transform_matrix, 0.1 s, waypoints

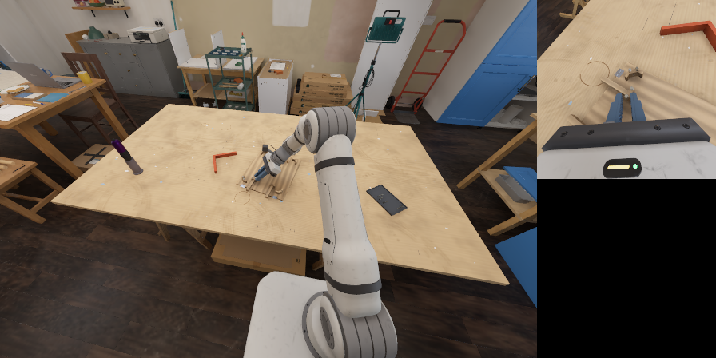R 570 322 39, -29 65 -71, 91 41 0, 14. Base. Head 10 48. Camera 2 164 675, 66 12 -74, 18 -98 0
matrix: -0.288 0.914 -0.286 0.570 0.647 0.406 0.645 0.322 0.706 0.001 -0.708 0.039; gripper: 0.014
base: 0.000 0.000 0.000
head: 0.182 0.836

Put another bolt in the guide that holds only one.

matrix: -0.289 0.916 -0.278 0.569 0.645 0.401 0.650 0.322 0.707 0.009 -0.707 0.043; gripper: 0.013
base: 0.001 0.000 0.000
head: 0.177 0.836
